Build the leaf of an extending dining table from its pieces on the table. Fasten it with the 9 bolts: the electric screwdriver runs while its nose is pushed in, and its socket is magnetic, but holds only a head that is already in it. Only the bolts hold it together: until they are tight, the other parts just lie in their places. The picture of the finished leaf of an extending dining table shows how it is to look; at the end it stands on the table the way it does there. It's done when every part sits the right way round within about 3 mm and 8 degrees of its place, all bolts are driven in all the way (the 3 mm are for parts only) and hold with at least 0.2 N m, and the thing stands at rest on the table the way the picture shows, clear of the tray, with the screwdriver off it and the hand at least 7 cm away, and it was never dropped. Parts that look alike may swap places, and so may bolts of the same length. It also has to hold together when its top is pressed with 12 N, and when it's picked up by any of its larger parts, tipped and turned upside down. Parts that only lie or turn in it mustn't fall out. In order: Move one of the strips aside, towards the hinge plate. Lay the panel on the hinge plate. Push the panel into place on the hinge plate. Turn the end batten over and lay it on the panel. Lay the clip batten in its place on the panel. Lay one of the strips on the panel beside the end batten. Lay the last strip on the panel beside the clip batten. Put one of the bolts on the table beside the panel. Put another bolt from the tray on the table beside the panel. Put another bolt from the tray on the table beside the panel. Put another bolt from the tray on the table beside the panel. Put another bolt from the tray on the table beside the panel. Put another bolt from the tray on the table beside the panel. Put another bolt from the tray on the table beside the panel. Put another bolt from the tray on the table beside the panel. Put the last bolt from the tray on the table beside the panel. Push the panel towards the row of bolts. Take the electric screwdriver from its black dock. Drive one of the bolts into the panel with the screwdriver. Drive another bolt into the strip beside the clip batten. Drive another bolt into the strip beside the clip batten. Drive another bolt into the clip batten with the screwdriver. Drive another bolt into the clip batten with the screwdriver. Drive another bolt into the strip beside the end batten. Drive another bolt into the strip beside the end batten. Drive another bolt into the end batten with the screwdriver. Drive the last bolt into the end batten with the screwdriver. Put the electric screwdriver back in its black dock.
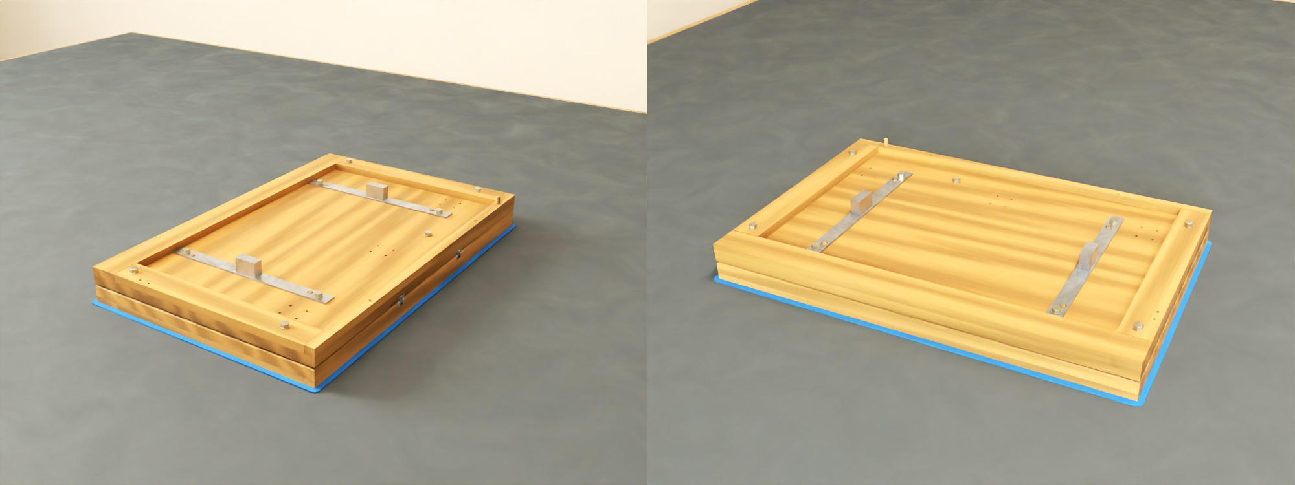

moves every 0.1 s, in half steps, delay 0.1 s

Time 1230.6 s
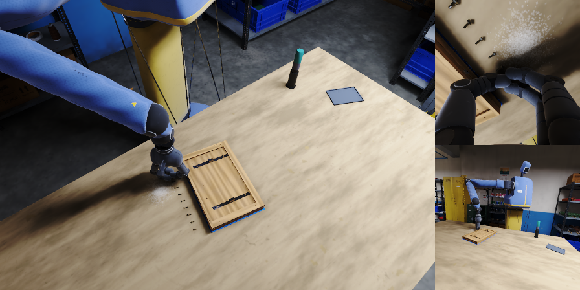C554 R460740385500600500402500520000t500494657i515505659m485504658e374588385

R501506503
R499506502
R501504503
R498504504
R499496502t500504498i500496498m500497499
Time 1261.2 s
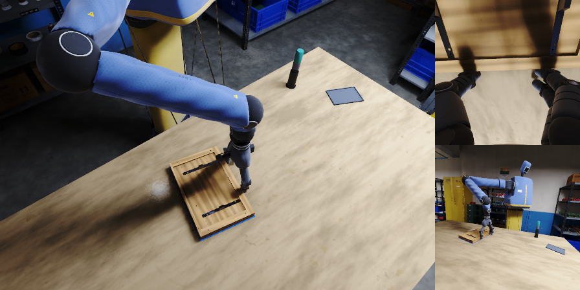C554 R522735386500600501467499594110t500433676i515565678m485565678e432592365

hold
hold
Rt500499499
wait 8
Rt500499500i500500499
Rt500499500
Rt500500501
Rt500500501
Rt500499500
Rt500500499
Ri500501501
hold
hold
hold
hold
hold
Ri500499500
hold
Rt500499501
hold
hold
hold
hold
hold
hold
hold
Rt500500499
hold
Ri500499499
hold
hold
hold
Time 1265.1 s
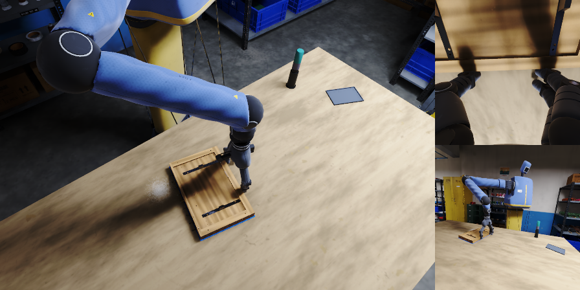C554 R522735386500600501467499594110t500433676i515565677m485565678e432592365

hold
Ri500500501
hold
hold
hold
hold
hold
hold
hold
hold
Rt500499501
hold
hold
hold
hold
hold
Rt500500499
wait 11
Rt500499500i500499499
hold
hold
hold
hold
Ri500500501
hold
hold
hold
hold
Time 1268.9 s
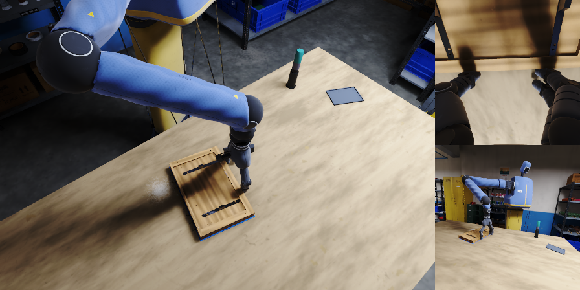C554 R522735386500600501467499594110t500433676i515566678m485565678e432592365

Rt500500501
hold
hold
hold
hold
Rt500500499
hold
hold
hold
Ri500499500
hold
hold
Rt500499500
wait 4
R501498503
R504496506
R511486509
R518468509
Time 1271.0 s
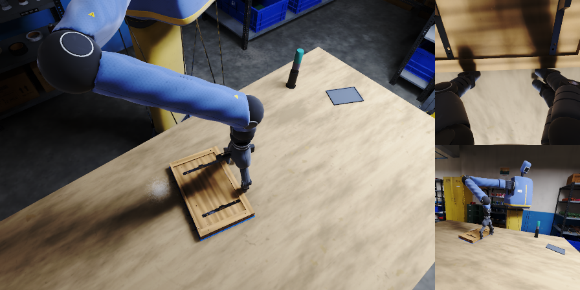C554 R522735387500600501467499594110t500432676i515565678m485565678e433592365

R516448509i500501500
R510432508t500501500
R505434504e487478499
R500448500
R498470499
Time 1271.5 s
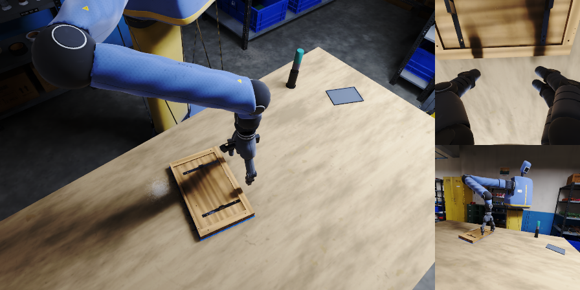C554 R526722388501600500467500594110t500433676i515566678m485565678e431588365

R499486502
hold
hold
hold
hold
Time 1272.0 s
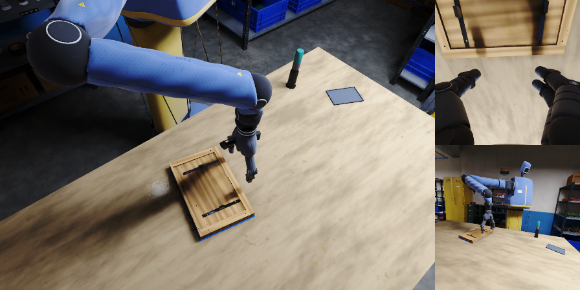C554 R525719387500600501467499594110t500433676i515566678m485565678e430587365

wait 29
B497499500
B487495499
B473490499
B459485499
B451481499
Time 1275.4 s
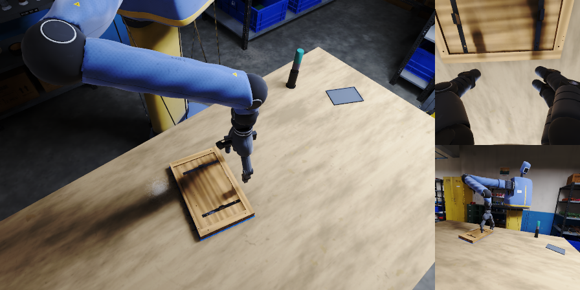C554 R518719388500600501467499594110t500433676i515566678m485565678e418587367

B448480498
R504498502 B449481498
B456484498
B469489499
B484494499
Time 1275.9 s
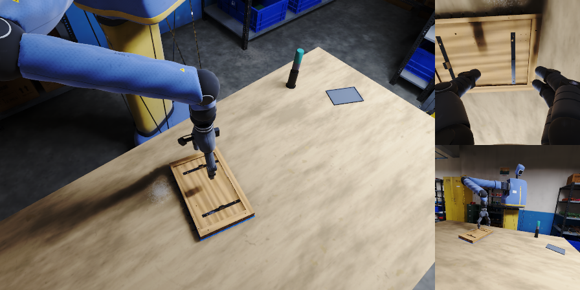C554 R489719391500600501468500595110t500433676i515566678m485565678e394587369

hold
hold
hold
hold
hold
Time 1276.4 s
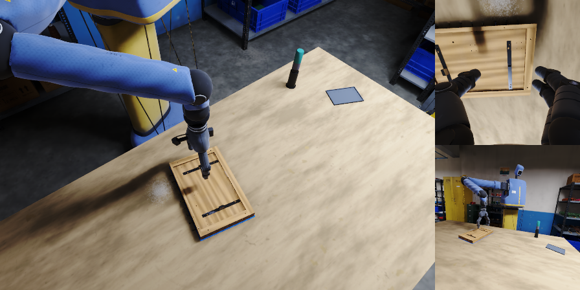C554 R488719391500600501468499595110t500433676i515566678m485565678e392587369

hold
hold
hold
hold
hold
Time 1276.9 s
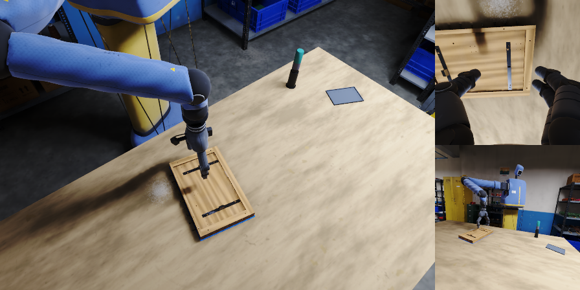C554 R487719391500600501468499595110t500433676i515566678m485565678e392587369

hold
hold
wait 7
Rt500501500i500499500
R503494508t500503500i500498500m500498500
R511492515t500510501i500492501m500493501
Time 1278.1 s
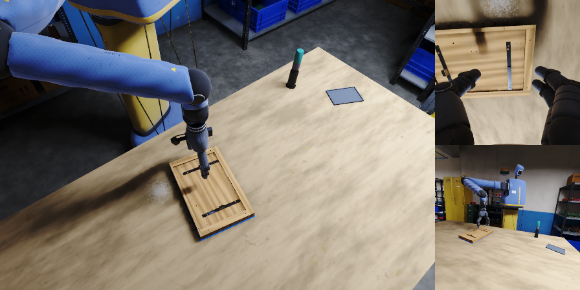C554 R487719391500600501468499595109t500434676i515565678m485565678e392587369

R527488535t500518500i500486500m500486500
R545482555500498500500t500528499i500479500m500479500
R558478569500496500500t500521498m500483499
R563476573t500522496i500481498m500481498e581494496
R563474579500498500500t500518495i500481497m500481497
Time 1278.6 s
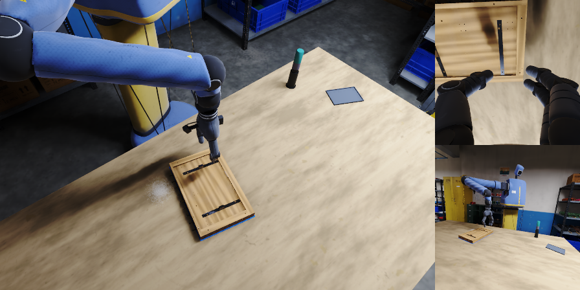C554 R498715403500600501466500594061t500461676i515545678m485545678e403587368

R564472582500498500500t500519494i500481496m500481496
R562474581500496500500t500507496i500491497m500491497e591496505
R565470578500496500500t500506496i500493497m500493497
R563470578t500497498i500501498m500501498
R564470582500498500500t500502497i500498497m500498497
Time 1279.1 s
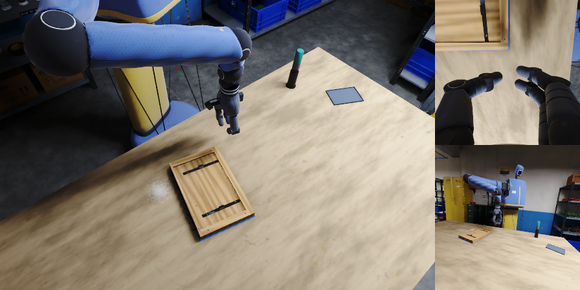C554 R516708425500600500464500593023t500480668i515525673m485525673e433585370

R561476583500496500500t500502497i500498497m500498497e599484521
R562478581t500504496i500497497m500497497e603460527
R565476580500496500500i500498498m500498498e602460531
R561478579t500501498i500499498m500499498
R563474579e585490535
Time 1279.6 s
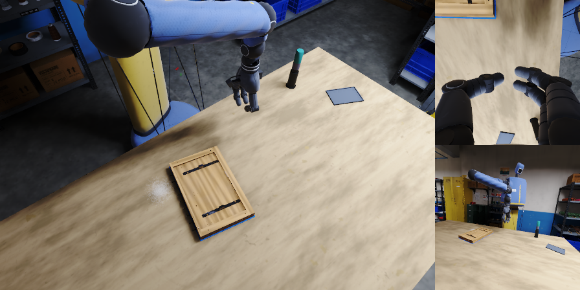C554 R533702446500600500461500592017t500482664i515522669m485522669e461578378

R564472576501498498500t500499499e586480539
R564464576501496498500t500478504i500514493m500514493e591448548
R559466578t500481498e587452551
R561462579500498500500t500485495i500511493m500511493
R562460575500496500500e570480552
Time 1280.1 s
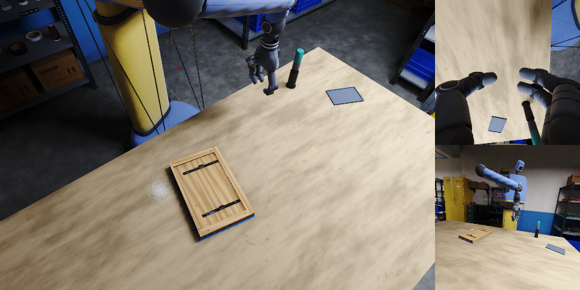C554 R548695464500600500460500591044t500466664i515533663m485533663e481570387

R563460573e568454560
R565456574501498498500i500500499e569436569
R562466577500498500500e564456571
R563472578500496500500e554482569
R563480578e550494572
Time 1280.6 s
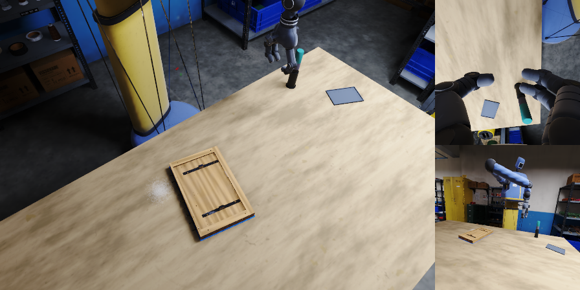C554 R567685485499600501457499590048t500464659i515534660m485535660e507558406

R563484579499498497500e550496574
R562486581499496497500e548500578
R562488581e546502579
R563490579e544502578
R562492575499498497500e540502577
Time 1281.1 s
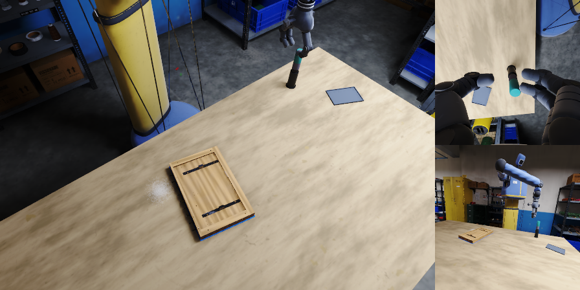C554 R582683503499600500455499589048t500464659i515534660m485535660e520558422

R552492564e530502564
R534492544501498498500e516502545
R516494524e502502527
Re495502513
R501496503e491502507
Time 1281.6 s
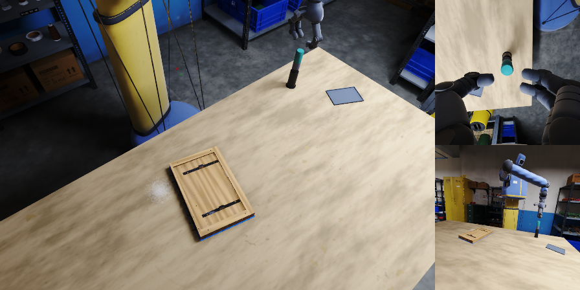C554 R592682514500600500454499589048t500464659i515534660m485535660e530558435

Re491502507
Re491502507
R498498504e491502507
Re491502507
Re491502507
Re491502507
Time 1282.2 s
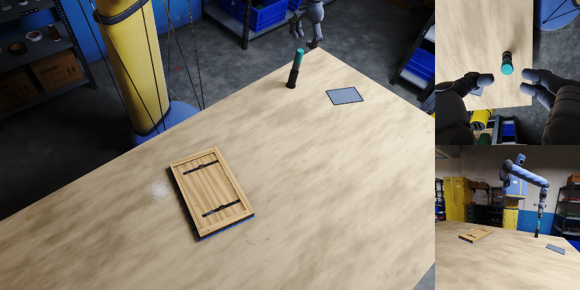C554 R592682514500600501454499589048t500464659i515534660m485535660e530558435

Re491502507
Re491502507
R498492504
hold
hold
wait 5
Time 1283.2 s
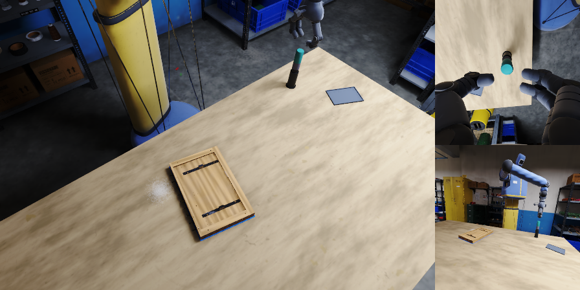C554 R592681514500600501454499589048t500464659i515534660m485535660e530558435

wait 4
R499500502
R500510500
R498522499
R498540499
R497556501
R497568501
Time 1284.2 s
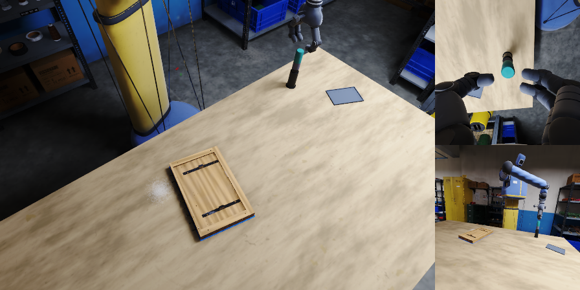C554 R592690514500600501454499589048t500464659i515534660m485535660e529563436

R497568501
R497572503
R498570504e502542520
R499566502
R499558502
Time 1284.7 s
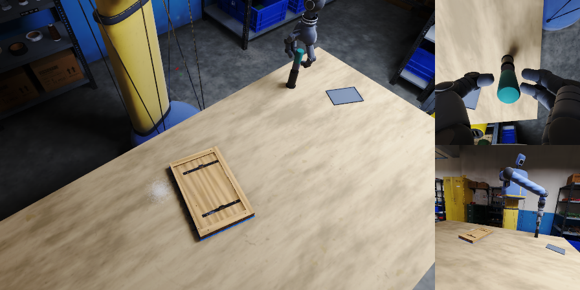C554 R592708514499600501454499589048t500464659i515534660m485535660e530574440

R499546502
R499532502
R499518502
R498510504
R500502504
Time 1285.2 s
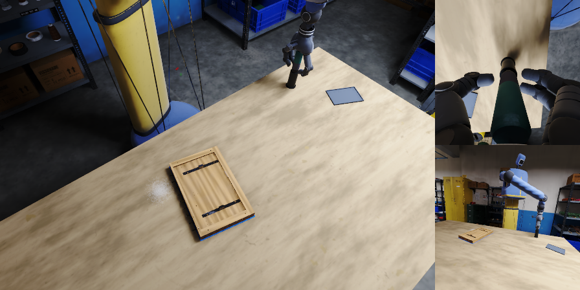C554 R592717513500600501454499589048t500464659i515534660m485535660e529580442

R498500504
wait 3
R499498502
R499500502
R498504504
R498504504
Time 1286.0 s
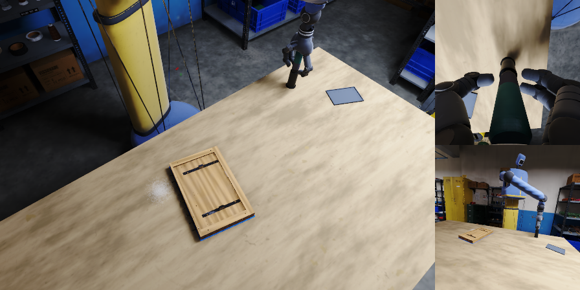C554 R592717514500600501454499589048t500464659i515534660m485535660e529580442

R498504504
R499506502
R499506502
R499504502
hold
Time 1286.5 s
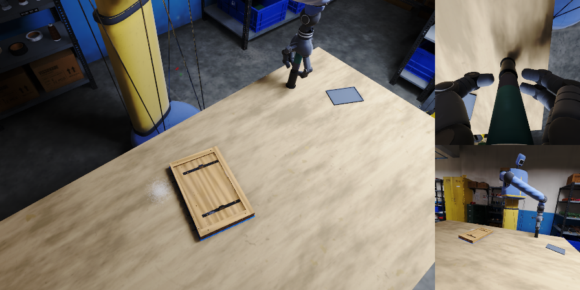C554 R592719514500600501454500589048t500464659i515534660m485535660e529581442

R499498502
R499494502
R498496504
hold
hold
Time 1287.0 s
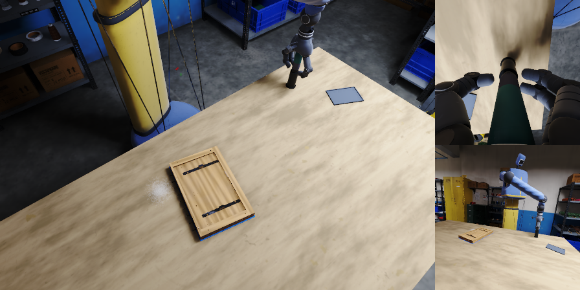C554 R593719514500600501454499589048t500464659i515534660m485535660e529581442

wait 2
R497496501t500504500i500496500m500496500
Rt500503500i500497499m500497499
Rt500509498i500493498m500493498
Rt500516493i500486495m500486495
Rt500514494i500488496
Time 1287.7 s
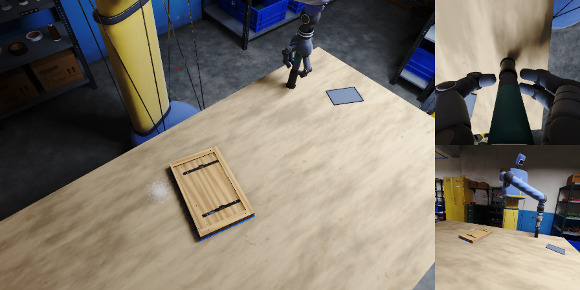C554 R592719514500600501454499589038t500470658i515530659m485530659e529581442

Rt500513495i500488497m500488496
Rt500506498i500494499m500493498
Rt500507499i500494499m500492498
Rt500510497i500492498m500489497
Rt500511496i500490497m500488496
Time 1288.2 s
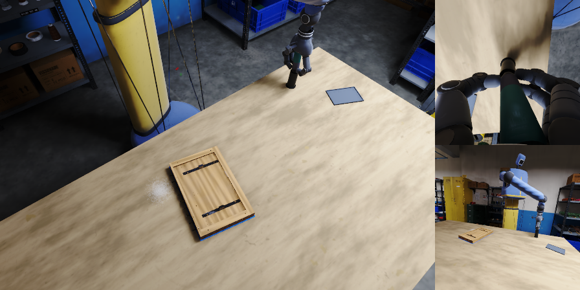C554 R592719514500600501454500589022t500478655i515522658m485524658e529581442

R498498504t500514495i500488496m500486495
Rt500514494m500485494
Ri500488495
R498494504
R499486502
R498474504t500515493
R498460504
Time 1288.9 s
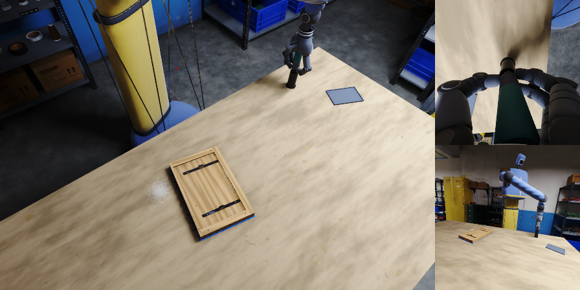C554 R592716514500600501454500589021t500478657i515521658m485523659e529580441

R498444504
R499434502499500502500
R498428499
R500424500
R499426502e504456491
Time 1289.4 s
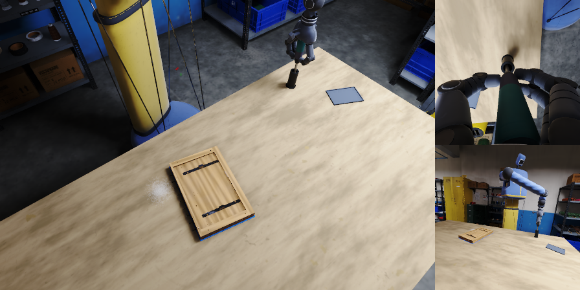C554 R592702513500600500454500589021t500478657i515521659m485523659e529573438

R502434505
R500452504
R501468503
R499484502
hold
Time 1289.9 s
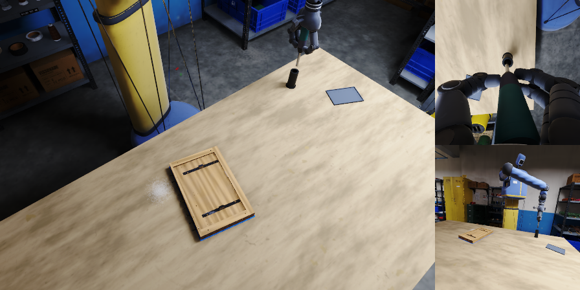C554 R592690514500600500454499589021t500478657i515521659m485523659e529564436

hold
hold
hold
hold
hold
hold
hold
hold
hold
Rm500485493
hold
hold
hold
hold
hold
hold
hold
hold
hold
hold
Rt500514493
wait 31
Rm500485492
hold
hold
hold
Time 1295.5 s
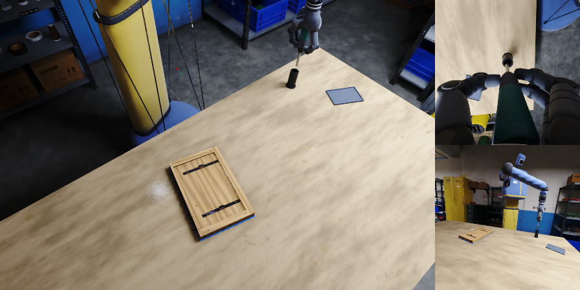C554 R592690514499600500454499589021t500478657i515521658m485523659e529564436

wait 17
Rt500514494
hold
hold
Rt500515493m500485493
hold
hold
hold
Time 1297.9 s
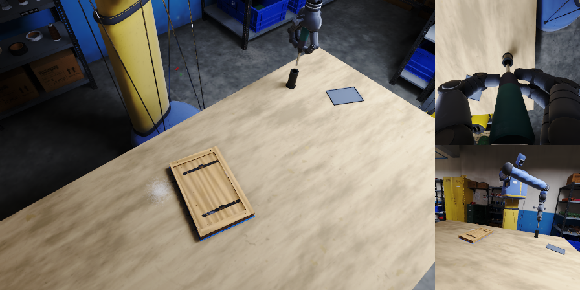C554 R592690514499600500454499589021t500478658i515520659m485523659e529564436

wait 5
Rt500515492
B500499499
B502493492
B504483480
B506472468
B508463458
B510455449
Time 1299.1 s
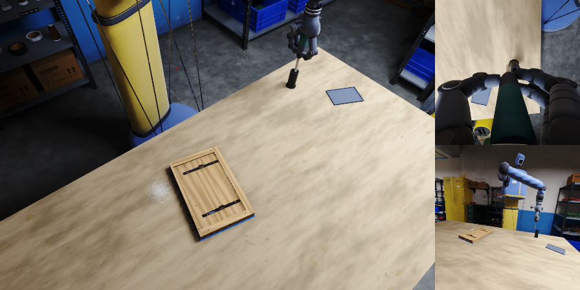C554 R588690500499600500458500591021t500478657i515520659m485523659e521564424

B510449442
B511446438
B511445437
B511446438
B510450443
